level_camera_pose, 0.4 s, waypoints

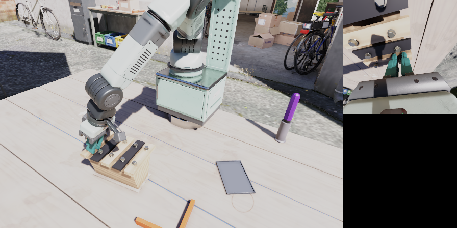R -235 461 529, -32 94 14, -44 -2 -90, 14. Camera 596, 1 53 85, 100 -2 0
R441615382468594514456498410014

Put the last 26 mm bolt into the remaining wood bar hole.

R441615382468594514456498410028
